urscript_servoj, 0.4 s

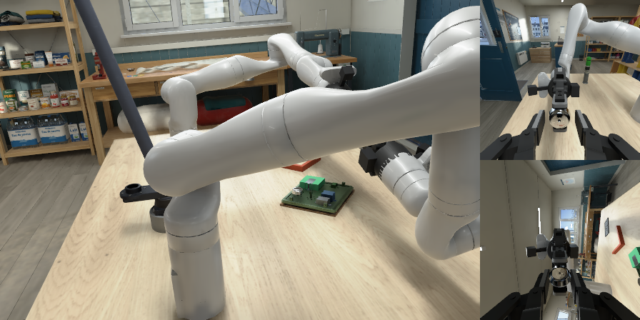R joints -38 69 -30 108 -63 83 73, 460 -161 1004, 0 97 26, 0 26 -97, 31. L joints -20 79 -86 108 64 10 17, 459 -124 1015, 1 -96 -29, -100 -1 -1, 45. Camera 71 -945 1265, 12 93 -34, 99 -16 -7
servoj([-0.6692, 1.2076, -0.5163, 1.8788, -1.0950, 1.4520, 1.2659]) # right
rq_move(162) # right
servoj([-0.3568, 1.3708, -1.5045, 1.8885, 1.1145, 0.1727, 0.3009]) # left
rq_move(119) # left

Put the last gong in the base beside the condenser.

rq_move(191) # right
rq_move(185) # left
